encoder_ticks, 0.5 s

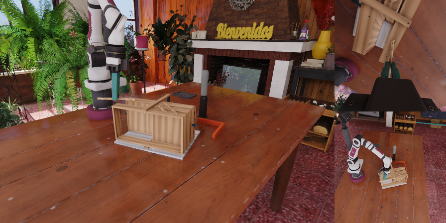R joints 14 17 107 -26 70 -71, 334 -106 192, -9 -8 -99, 67 -75 0, 6. Camera 954 -446 395, -67 65 -36, 69 72 -1
2206,2245,3269,1757,2840,1236,6

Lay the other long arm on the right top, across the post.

2092,2251,3269,1763,2818,1121,0
